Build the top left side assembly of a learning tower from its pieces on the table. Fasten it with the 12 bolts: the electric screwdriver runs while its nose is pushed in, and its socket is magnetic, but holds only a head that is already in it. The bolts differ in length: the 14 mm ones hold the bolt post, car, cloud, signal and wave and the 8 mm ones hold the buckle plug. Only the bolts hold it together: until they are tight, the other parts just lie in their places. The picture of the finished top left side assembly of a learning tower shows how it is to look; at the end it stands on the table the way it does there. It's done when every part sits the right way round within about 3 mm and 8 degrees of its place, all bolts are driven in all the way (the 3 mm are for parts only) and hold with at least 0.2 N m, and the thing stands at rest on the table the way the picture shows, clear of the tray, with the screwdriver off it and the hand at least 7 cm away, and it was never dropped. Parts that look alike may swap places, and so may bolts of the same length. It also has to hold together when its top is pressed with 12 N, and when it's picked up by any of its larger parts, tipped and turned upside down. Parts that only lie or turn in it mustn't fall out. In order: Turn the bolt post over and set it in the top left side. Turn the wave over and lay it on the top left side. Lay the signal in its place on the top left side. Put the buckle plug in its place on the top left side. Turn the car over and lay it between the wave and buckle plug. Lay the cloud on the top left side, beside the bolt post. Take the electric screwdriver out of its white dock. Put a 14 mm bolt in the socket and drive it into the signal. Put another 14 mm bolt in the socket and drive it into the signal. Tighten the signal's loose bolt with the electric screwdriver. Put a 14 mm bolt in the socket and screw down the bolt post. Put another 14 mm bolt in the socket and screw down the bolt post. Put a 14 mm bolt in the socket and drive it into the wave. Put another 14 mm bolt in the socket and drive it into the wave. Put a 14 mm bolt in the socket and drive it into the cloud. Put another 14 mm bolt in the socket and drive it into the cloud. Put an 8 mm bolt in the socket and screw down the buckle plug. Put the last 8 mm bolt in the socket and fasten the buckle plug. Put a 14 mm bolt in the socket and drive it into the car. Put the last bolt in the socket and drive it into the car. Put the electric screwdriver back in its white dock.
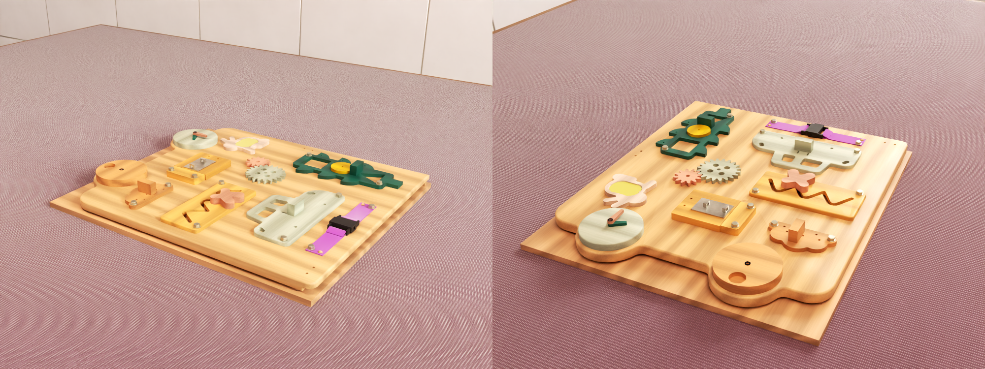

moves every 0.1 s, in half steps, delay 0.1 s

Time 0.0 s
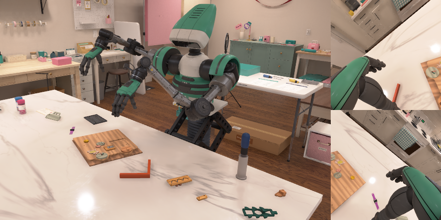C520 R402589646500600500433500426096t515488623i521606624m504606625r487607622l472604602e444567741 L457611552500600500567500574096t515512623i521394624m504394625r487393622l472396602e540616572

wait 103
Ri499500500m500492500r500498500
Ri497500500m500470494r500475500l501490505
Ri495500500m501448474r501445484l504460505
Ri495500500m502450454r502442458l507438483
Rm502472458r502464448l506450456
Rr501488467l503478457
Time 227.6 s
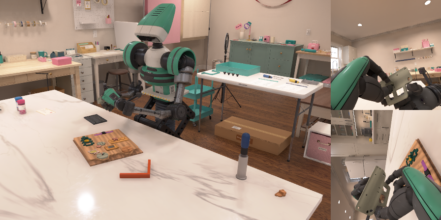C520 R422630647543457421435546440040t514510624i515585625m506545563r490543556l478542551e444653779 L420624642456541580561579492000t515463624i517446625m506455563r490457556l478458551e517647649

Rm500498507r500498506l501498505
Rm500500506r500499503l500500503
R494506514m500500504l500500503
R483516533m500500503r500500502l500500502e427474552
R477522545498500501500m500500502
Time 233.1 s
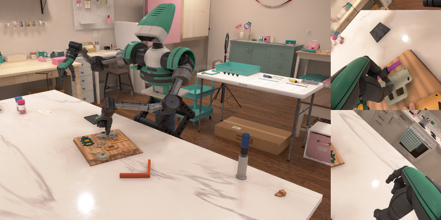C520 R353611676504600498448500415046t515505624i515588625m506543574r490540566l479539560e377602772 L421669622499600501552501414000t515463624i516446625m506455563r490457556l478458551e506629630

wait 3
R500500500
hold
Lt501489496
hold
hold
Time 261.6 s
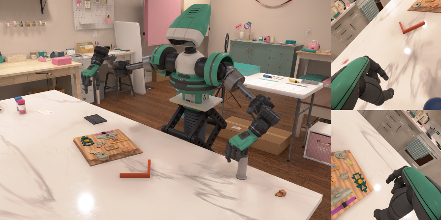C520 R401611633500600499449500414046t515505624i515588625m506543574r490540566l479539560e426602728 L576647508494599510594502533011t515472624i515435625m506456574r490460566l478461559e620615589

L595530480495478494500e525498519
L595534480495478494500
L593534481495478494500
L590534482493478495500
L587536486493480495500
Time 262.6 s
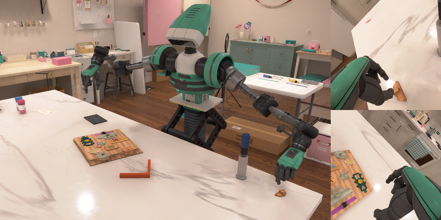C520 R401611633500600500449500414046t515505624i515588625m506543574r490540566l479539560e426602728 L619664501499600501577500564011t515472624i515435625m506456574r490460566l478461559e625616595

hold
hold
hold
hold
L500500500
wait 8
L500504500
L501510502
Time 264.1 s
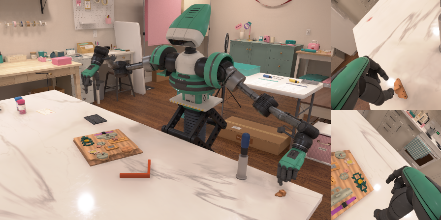C520 R401611633500600500449500414046t515505624i515588625m506543574r490540566l479539560e426602728 L620664501500600500576500565011t515472624i515435625m506456574r490460566l478461559e626617595

L501522502500502500500
L502532499
L501534497500502500500
L500532500500502500500
L500526500500502500500
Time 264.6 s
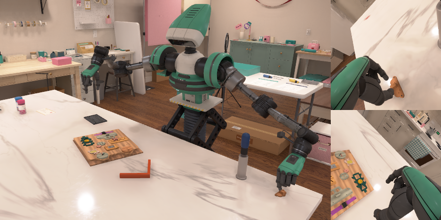C520 R401611633500600500449500414046t515505624i515588625m506543574r490540566l479539560e426602728 L620670501500600500577500564011t515472624i515435625m506456574r490460566l478461559e624618594

L500520500
L500512500
L500508500
L500504500
hold
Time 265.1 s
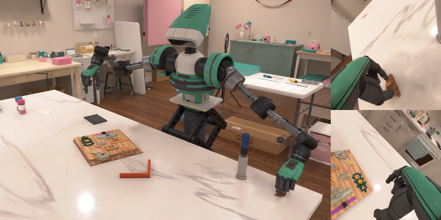C520 R401611633500600500449500414046t515505624i515588625m506543574r490540566l479539560e426602728 L620676500500600500578500563011t515472624i515435625m506456574r490460566l478461559e622619593

Lt500497500i500502500
Lt500496500i500504500
Lt500496500
Lt500496500i501505500
Lt500496500i501505500
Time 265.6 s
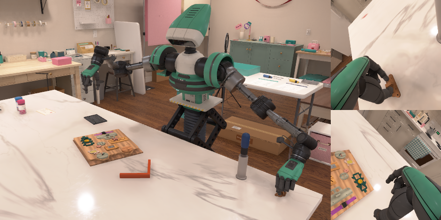C520 R401611633500600500449500414046t515505624i515588625m506543574r490540566l479539560e426602728 L620675500500600500578500563006t515468624i515438625m506456574r490460566l478461559e622619593

Lt500496500i501505500
Lt500496500i500501500
Lt500497499i500504499
Lt500494498i501509497m500500498r500500498l501500499
Lm500500497r500500497l501500498
Lt501493498i501507498m500500497r500500497l500500497
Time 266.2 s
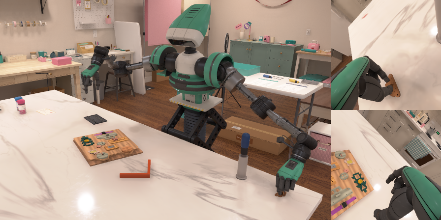C520 R401611633500600500449500414046t515505624i515588625m506543574r490540566l479539560e425602728 L620676501500600500578500563000t515463624i516443625m506456574r490460565l479461559e622619593

Lt501492498i501507498m500500497r500500497
Lt501491497i501508497m500500497r500500497l500500498
Lt501489497i502509497m500500497r500500497l501499498
Lt501488496i502511496m500500497r500500497l501499498
Lm500500497r500499497l500499498
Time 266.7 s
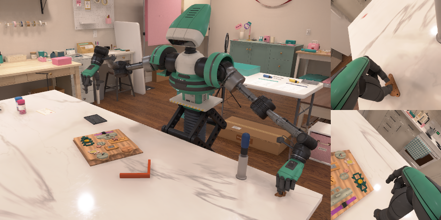C520 R401611633500600500449500414046t515505624i515588625m506543574r490540566l479539560e425602728 L620676501500600500578500563000t515462624i516444625m506456568r490460561l479460555e622619593

Lm500500497l500500498
Lm500500497r500499498l500500498
Ll500499498
Lm500499498r500499499
hold
Lr499499499
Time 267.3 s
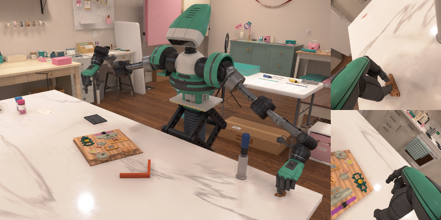C520 R401611633500600500449500414046t515505624i515588625m506543574r490540566l479539560e426602728 L620676501500600500578500563000t515462624i516444625m506455563r490458556l478458551e622619593

Lr499499499
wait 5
L500498500
L500496500
L500486500t502489496
L500474500
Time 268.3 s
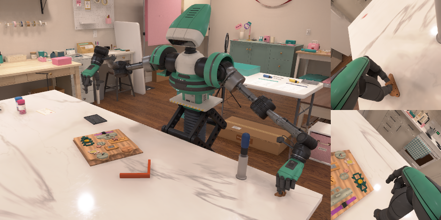C520 R401611633500600500449500414046t515505624i515588625m506543574r490540566l479539560e426602728 L620675501500600500578500563000t515462624i516444625m506455563r490457556l478458551e622619593

L495460503503500501500
L486450507504500500500
L465446515510500497500
L444450521518500496500e513484505
L427454527521500494500
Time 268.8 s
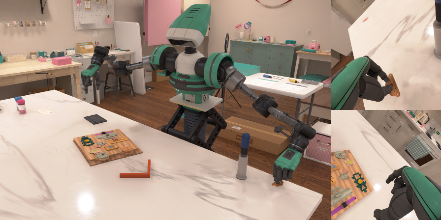C520 R401611633500600500449500414046t515505624i515588625m506543574r490540566l479539560e425602728 L615663503502600505578495563000t515462624i516444625m506455563r490457556l478458551e625617595

L416458533523500493500
L410460535521500494500
L410462535520500495500
L410466534517500494500
L408468535517500494500
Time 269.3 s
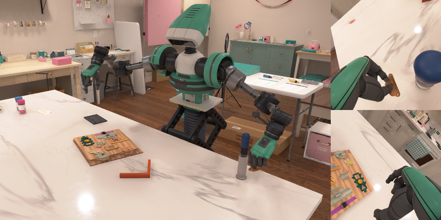C520 R401611633500600500449500414046t515505624i515588625m506543574r490540566l479539560e425602728 L592652512508597524577478560000t516462624i516444625m506455563r490457556l478458551e626613594

L406470535514502493500
L406474535511502495500e488474477
L403476535508502494500
L403478535506502495500
L401482535506502495500
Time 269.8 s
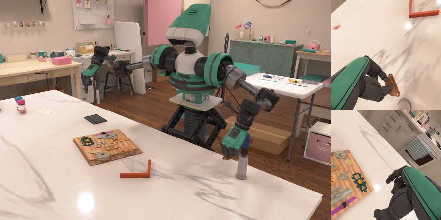C520 R401611633500600500449500414046t515505624i515588625m506543574r490540566l479539560e426602728 L566645522516593534576466556000t516462624i516444625m506455563r490457556l478458551e623607587

L401484538504502496500
L401486540502504495500
L403490539
L406494540499502498500
L407498542496502497500
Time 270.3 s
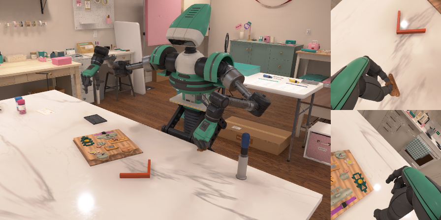C520 R401611633500600500449500414046t515505624i515588625m506543574r490540566l479539560e426602728 L540642532521591536575461553000t516462624i516444625m506455563r490457556l478458551e611610580

L406500544495504498500
L406500544495504498500
L408504548495504498500
L406508549494502501500
L407510551492502502500
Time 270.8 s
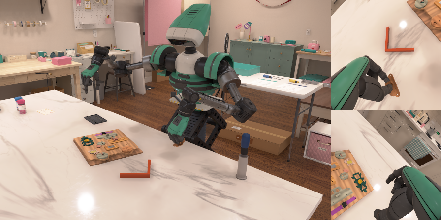C520 R401611633500600500449500414046t515505624i515588625m506543574r490540566l479539560e426602728 L514643543525592531576461553000t516462624i516444625m506455563r490457556l478458551e594617576

L410510553490504503500
L414512556489504505500
L418516559489502505500
L420518560490502507500
L421520561488502508500
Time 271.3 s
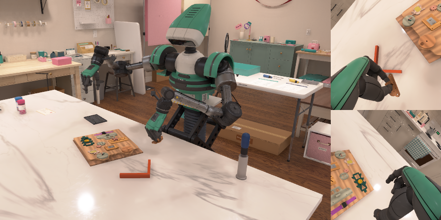C520 R401611633500600500449500414046t515505624i515588625m506543574r490540566l479539560e426602728 L490646558523595522578468554000t516462624i516444625m506455563r490457556l478458551e577622577

L423522565488502508500
L425524569489504510500
L429526569488504512500
L432528570488502512500
L434530573489502514500
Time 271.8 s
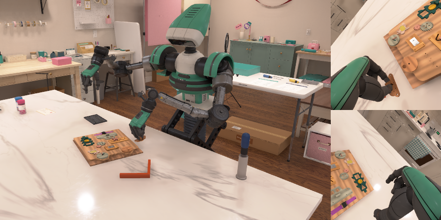C520 R401611633500600500449500414046t515505624i515588625m506543574r490540566l479539560e426602728 L469653575515598511582481554000t516462624i516444625m506455563r490457556l478458551e564627582

L438532578488504517500
L445532574488504517500
L451532569490502516500
L464534554493502512500e482516522
L477536534
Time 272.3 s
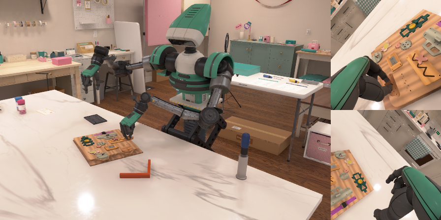C520 R401611633500600500449500414046t515505624i515588625m506543574r490540566l479539560e426602728 L453662594502600501585497553000t516462624i516444625m506455563r490457556l478458551e555634591

L488532517497500504500
L496524506499500503500
L502514499
hold
hold
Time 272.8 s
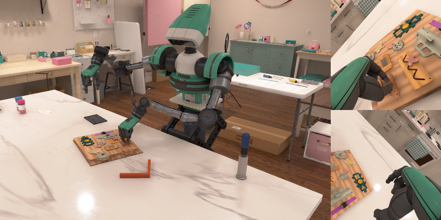C520 R401611633500600500449500414046t515505624i515588625m506543574r490540566l479539560e426602728 L451669596500600500585500553000t516462624i516444625m506455563r490457556l478458551e554636594

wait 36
L500502500
L502506499498496501500
L502506499
hold
hold
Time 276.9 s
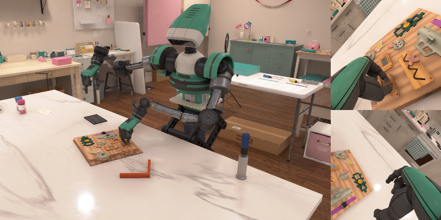C520 R401611633500600500449500414046t515505624i515588625m506543574r490540566l479539560e426602728 L451670596500600499584501554000t516462624i516444625m506455563r490457556l478458551e555637594

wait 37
L502502499501500502500
L502506499
hold
L501504502
hold
